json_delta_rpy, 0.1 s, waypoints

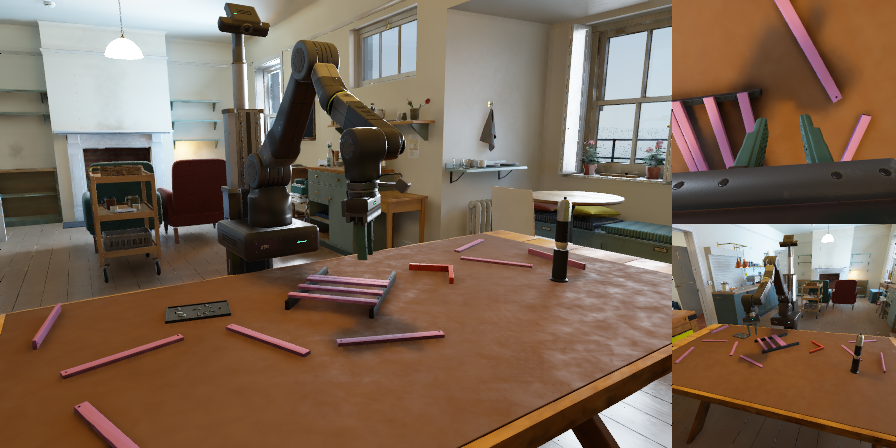R 677 -46 172, 1 3 -100, 63 -77 -1, 34. Base. Camera 1469 -598 415, -84 51 -19, 52 85 -1

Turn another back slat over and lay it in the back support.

{"arm": {"position": {"x": 4.1, "y": -8.4, "z": -11.4}, "rotation": {"roll": 2.7, "pitch": -1.8, "yaw": 2.1}}, "base": {"forward": -0.2, "left": 0.0, "turn_left": 0.0}}
